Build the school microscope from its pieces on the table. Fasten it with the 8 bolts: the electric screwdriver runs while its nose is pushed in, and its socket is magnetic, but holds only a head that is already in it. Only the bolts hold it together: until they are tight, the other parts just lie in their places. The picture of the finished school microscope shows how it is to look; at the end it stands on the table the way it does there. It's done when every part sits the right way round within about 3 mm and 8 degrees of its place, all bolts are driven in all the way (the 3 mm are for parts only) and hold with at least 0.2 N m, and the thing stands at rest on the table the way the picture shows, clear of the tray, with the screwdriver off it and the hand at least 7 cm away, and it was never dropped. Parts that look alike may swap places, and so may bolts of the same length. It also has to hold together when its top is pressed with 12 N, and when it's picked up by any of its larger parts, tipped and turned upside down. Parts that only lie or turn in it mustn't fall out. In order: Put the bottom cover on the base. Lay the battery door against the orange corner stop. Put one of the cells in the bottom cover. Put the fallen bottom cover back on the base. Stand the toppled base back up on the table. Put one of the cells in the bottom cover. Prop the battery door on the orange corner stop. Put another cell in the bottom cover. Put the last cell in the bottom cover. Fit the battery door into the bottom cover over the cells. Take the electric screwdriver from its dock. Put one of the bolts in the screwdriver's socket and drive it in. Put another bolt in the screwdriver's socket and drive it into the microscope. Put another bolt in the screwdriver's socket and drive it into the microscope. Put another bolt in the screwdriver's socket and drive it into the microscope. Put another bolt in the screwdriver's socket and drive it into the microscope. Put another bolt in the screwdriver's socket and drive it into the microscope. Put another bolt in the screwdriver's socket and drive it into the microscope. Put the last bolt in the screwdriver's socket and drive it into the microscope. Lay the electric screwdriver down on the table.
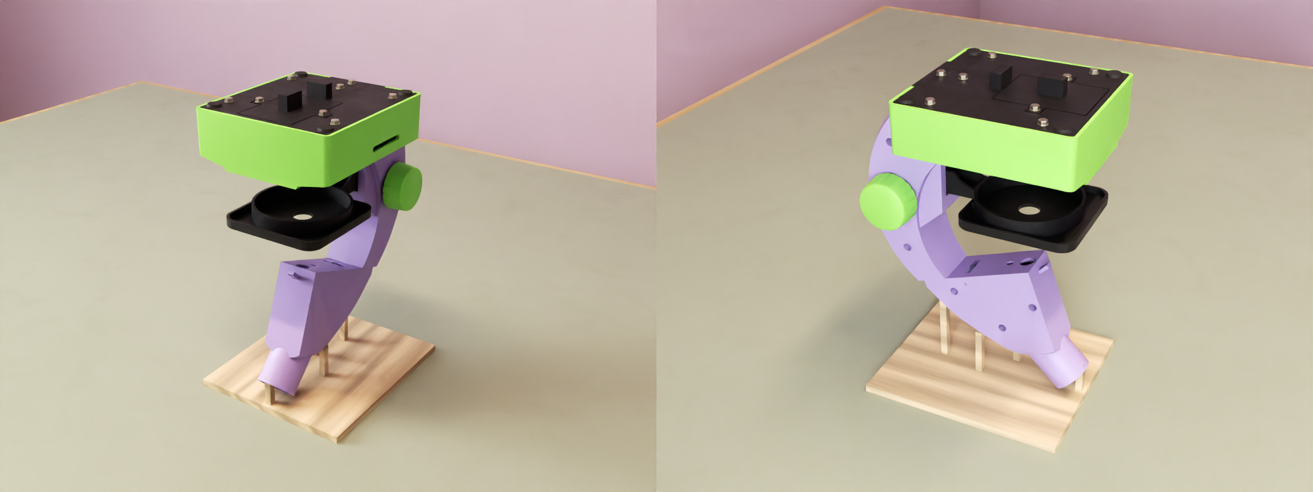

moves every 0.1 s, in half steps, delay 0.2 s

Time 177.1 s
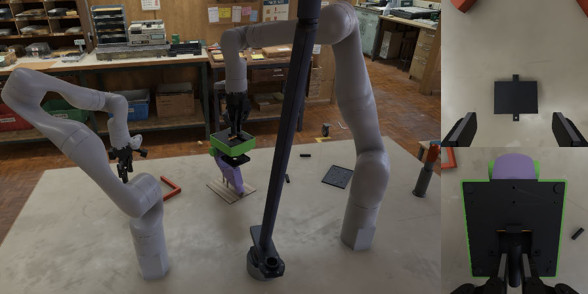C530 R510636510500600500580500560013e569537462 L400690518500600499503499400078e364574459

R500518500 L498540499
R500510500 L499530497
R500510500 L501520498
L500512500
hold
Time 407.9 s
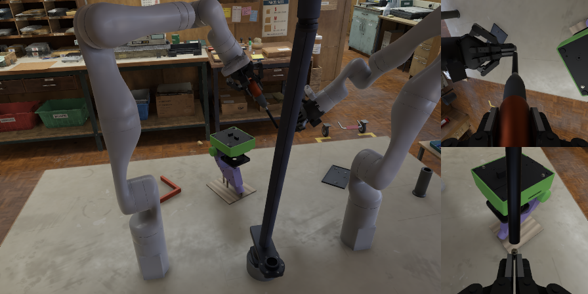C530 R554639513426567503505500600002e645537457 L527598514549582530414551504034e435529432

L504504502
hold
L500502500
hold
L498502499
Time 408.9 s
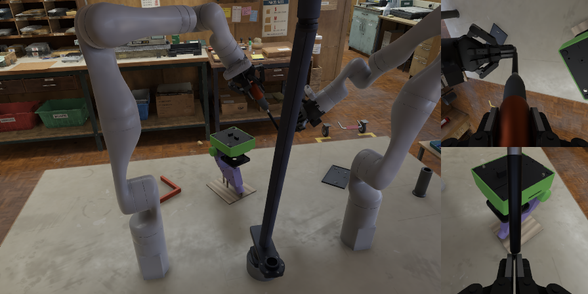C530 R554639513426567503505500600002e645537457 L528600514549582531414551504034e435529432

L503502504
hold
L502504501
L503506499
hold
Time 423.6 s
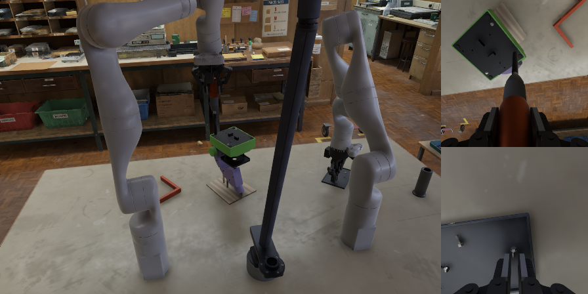C530 R612700521500600500432500427008e589548502 L491597515503595532400501505034e436529432

L499498497
L500498496
L502498496
L503498499
L503498504
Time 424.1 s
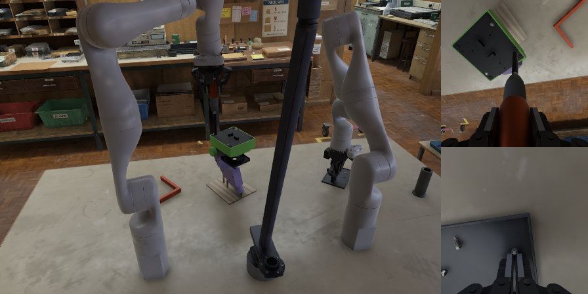C530 R612701521500600500432500427002e589548502 L491597514503595532400502505034e436529431

L500498504
L496498503
L496498500
L497500496
L502504496
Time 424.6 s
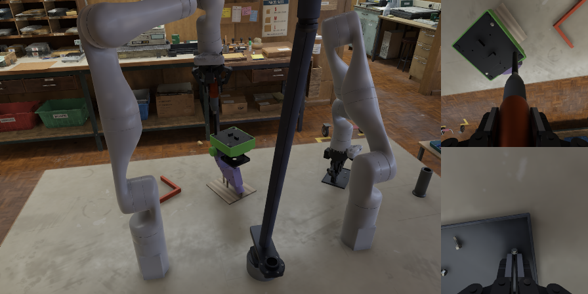C530 R612701521500600500432500427002e589548502 L491597515503595531400501505034e436529432

hold
hold
hold
hold
hold
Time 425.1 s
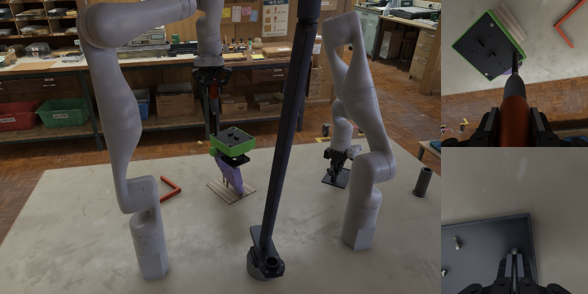C530 R612701521500600500432500427002e589548502 L491598515503595532400501505034e436529431

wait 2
R500494500 L500502500
R500482500 L500506500
R497460501 L500508500
R495440497 L500510500
R486440497500482504500e501462435 L498514499
R480456496500454509500e550464448 L498516499
R475466496502438513500e572470459 L498514499
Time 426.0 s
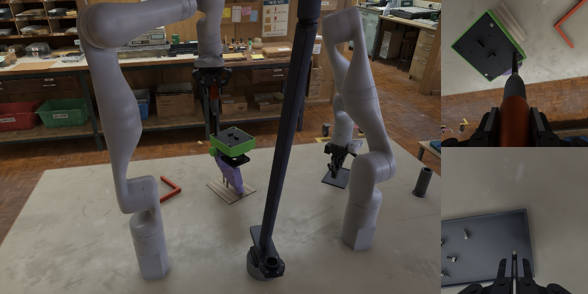C530 R611691521499600501433500426002e587542490 L491599515502595532400501505034e436529431

R475468496504438514500 L500512500497500501500
R475470496505444512500
R472472497507448513500
R471474496507448513500 L497514501
R471472496508448511500
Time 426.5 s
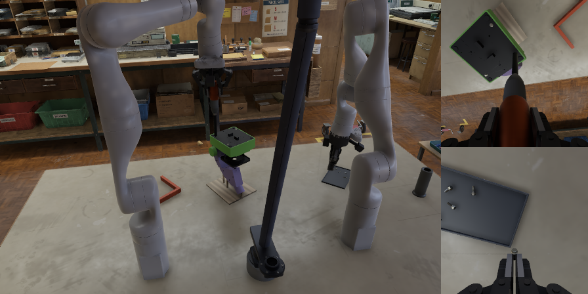C530 R604682520489599501480498402002e600535480 L491599515502595532400501505034e436529432

R473472495510448512500 L497514501
R474472498511448513500
R474472498511448513500 L498516499
R473470495512448511500e531492471
R474470493514448512500e539492469
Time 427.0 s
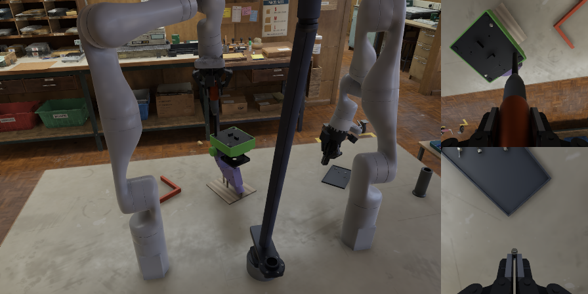C530 R597675519477597501529508405002e605533472 L491600515502595532400501505034e436529432

R473470495516450513500e534494470 L498516499
R472472497516450513500e531496476
R472472497518450512500e528496477 L498518499
R475472496518450512500e527498478
R476472494518452512500e526498480 L496518500
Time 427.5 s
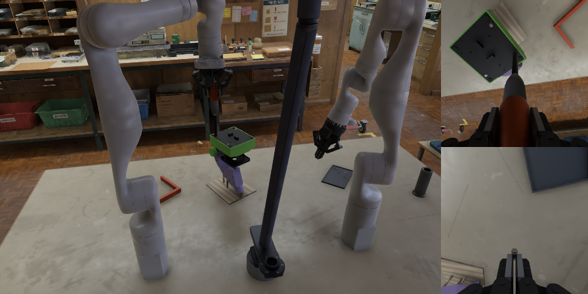C530 R590667517467594502568525431002e614531465 L491600515502595532400501505034e436529432

R475472496521452511500e526500480
R473472495523452512500e526500480
R473472495523452512500e525500482 L498518499
R473472495523452512500e526502485 L498520499
R473472495523452512500e529502484
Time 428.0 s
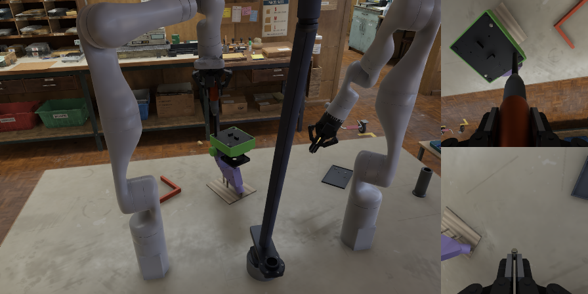C530 R583659516457590502587542475002e620531458 L491600515503595532400501505034e436529431

R473472495526454511500e534504484 L498520499
R473470495527454512500e538506484
R473470495527454512500e542508486 L498520499
R472470497527456512500e544508489 L498522499
R473472495530456511500
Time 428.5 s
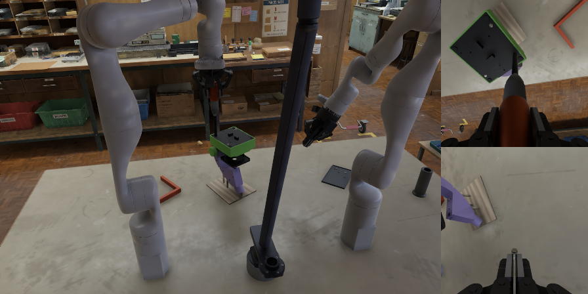C530 R576651514448585503583550526002e628531453 L491600515502595532400501505034e436529431

R475472496530456511500e537510490
R473472495530458511500 L497520501496500498500
R472474497532458512500
R471478496535458512500
R471482498535460512500
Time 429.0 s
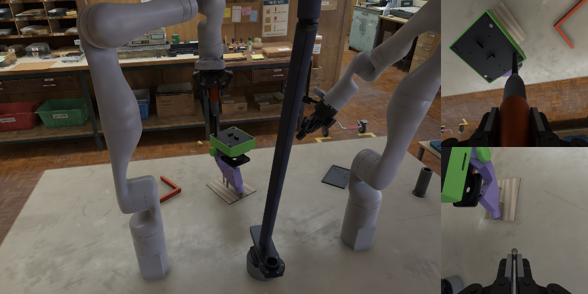C530 R568643513439579503558543569002e637534450 L491600515502595532400501504034e436529431

R467486498535462512500
R464490499536462510500
R463494496537462511500
R465498497536466510500
R472500501530472507500
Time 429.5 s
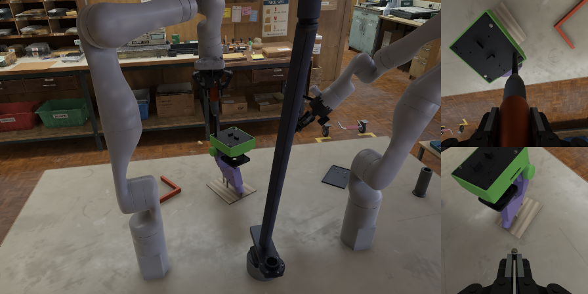C530 R559639513430571503523518596002e652540455 L491600515502595532400501504034e436529431

R479500500520482504500
R491500500510492503500
R498500499502498501500
hold
hold
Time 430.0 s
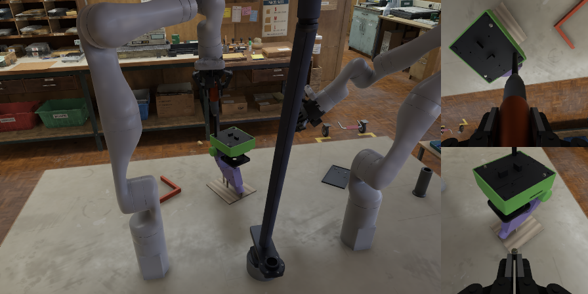C530 R554639513426567503504499600002e659545460 L491600515502595532400501504034e436529431

hold
hold
L498514499497498501500
L500506500498496499500
L498500499498496499500
L498496499498494499500
